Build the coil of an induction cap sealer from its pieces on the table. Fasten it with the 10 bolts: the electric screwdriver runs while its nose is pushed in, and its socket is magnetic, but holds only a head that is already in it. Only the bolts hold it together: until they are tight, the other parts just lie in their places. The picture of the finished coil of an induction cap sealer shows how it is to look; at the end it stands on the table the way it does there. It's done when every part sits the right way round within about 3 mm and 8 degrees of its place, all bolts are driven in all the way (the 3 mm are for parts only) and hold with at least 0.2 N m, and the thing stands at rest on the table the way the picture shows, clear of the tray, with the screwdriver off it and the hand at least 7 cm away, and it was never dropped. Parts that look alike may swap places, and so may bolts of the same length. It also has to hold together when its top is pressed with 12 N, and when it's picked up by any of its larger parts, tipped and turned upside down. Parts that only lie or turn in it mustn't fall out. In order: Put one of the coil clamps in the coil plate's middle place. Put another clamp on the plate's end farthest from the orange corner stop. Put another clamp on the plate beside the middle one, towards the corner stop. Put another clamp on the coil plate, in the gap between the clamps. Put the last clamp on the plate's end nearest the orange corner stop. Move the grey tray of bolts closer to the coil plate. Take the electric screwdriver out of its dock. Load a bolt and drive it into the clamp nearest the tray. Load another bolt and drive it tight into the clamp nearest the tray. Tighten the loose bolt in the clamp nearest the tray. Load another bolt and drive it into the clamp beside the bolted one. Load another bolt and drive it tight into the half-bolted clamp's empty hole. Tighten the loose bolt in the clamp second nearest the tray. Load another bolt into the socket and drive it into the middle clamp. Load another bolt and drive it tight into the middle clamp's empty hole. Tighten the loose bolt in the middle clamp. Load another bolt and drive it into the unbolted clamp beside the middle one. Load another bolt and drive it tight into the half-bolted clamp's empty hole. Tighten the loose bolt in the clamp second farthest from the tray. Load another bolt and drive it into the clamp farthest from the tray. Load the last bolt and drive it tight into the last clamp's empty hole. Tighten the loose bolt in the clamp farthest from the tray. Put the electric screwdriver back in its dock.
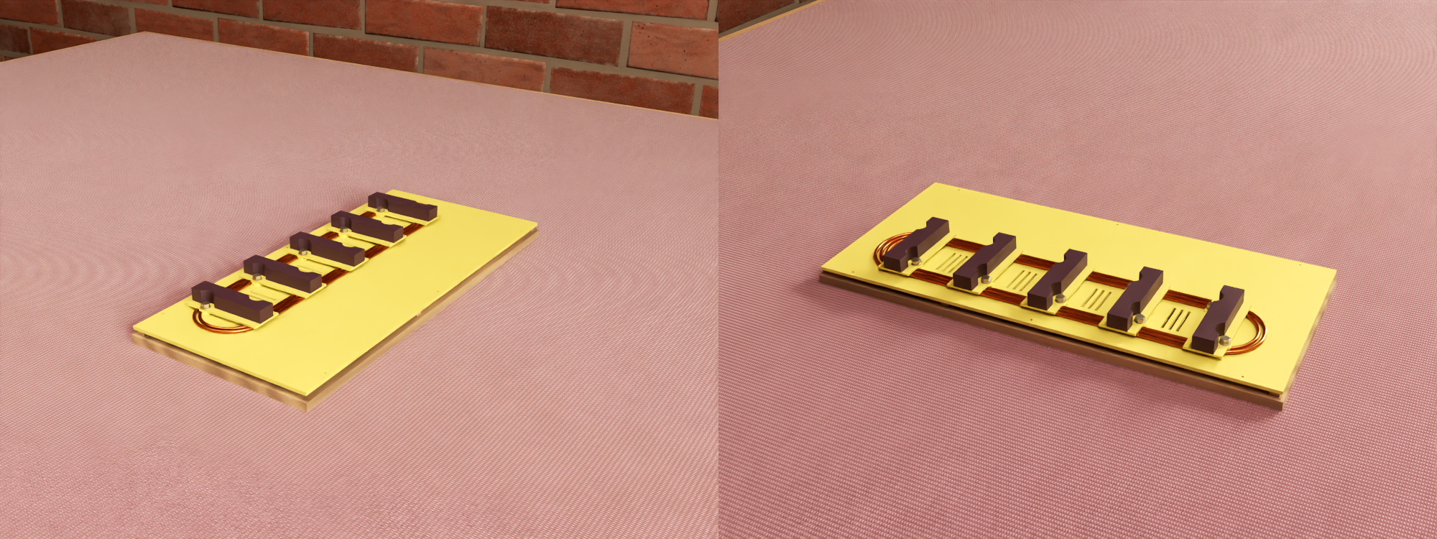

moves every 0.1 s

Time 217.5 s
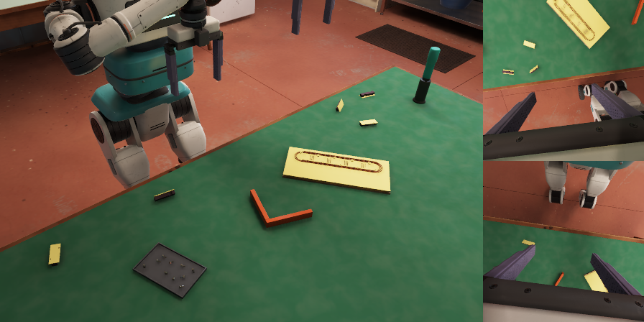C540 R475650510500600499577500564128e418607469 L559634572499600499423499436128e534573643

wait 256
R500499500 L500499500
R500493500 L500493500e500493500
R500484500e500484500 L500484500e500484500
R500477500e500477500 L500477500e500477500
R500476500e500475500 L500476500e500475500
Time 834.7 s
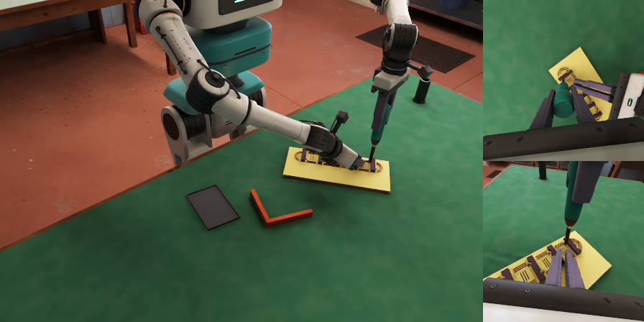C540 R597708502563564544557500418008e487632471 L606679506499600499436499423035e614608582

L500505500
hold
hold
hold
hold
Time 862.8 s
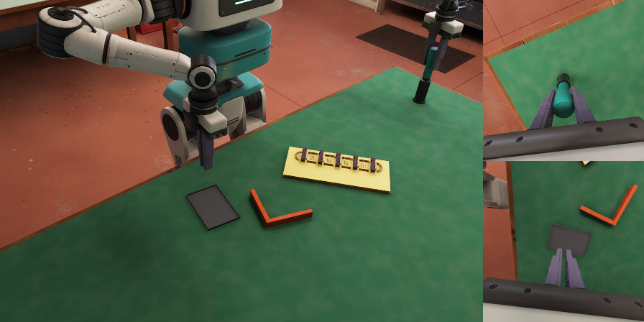C540 R485683464499600500557501418008e413594462 L676682606501600499545499411035e610604643

hold
hold
hold
L500500501
hold
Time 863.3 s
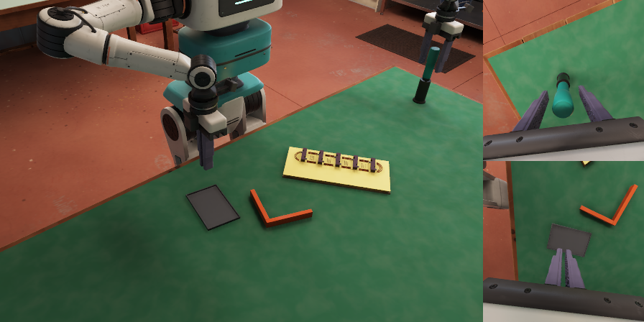C540 R485683464499600500557501418008e413594462 L676682606500600499545499411070e610604642

L500496500
L500490500
L500481500
L500474501e499492503
L501465500
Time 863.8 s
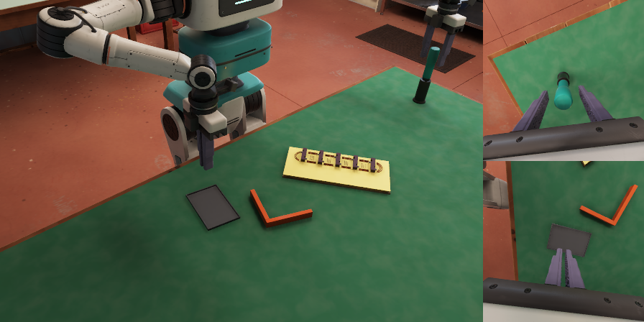C540 R485683464499600500557501418008e413593462 L676674606501600499545499411070e610603643

L501459499
L500460499
L500465500
L500474500500500500500
L499484500
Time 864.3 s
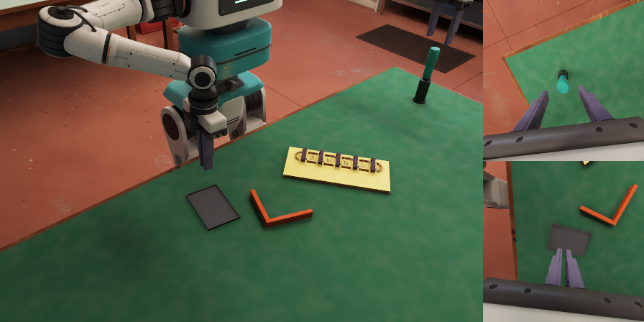C540 R485683464499600500557501418008e413593462 L676655606501600499545499411070e611599642

L499493500
hold
L500500500
L500500500
hold
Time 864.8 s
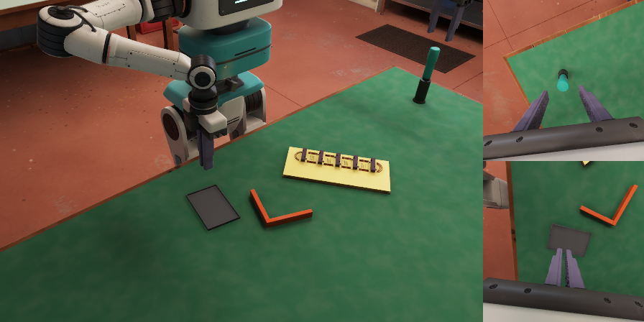C540 R485683464499600500557501418008e413593462 L676653606501600499545499411070e611599642

hold
hold
hold
hold
hold
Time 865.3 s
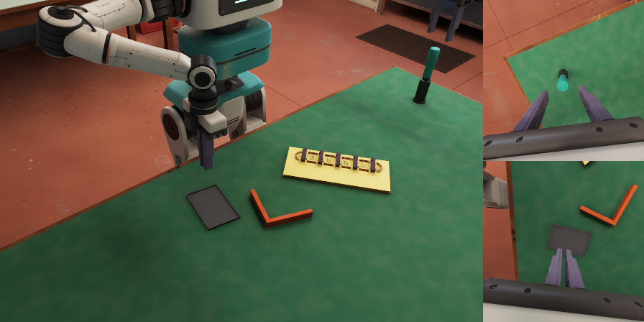C540 R485683464499600500557501418008e413593462 L676653606501600499545499411070e611599642

done
